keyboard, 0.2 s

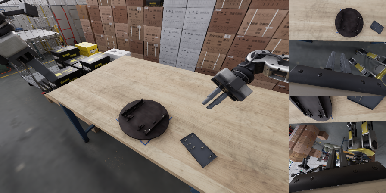R 225 280 293, -72 60 -35, 66 46 -59, 11. L -279 168 297, 22 94 25, 73 0 -68, 17. Base. Head -13 40. Camera 563, 0 64 77, 100 0 0

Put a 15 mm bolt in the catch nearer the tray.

R> d3 f45 s1 k6 e4 l3
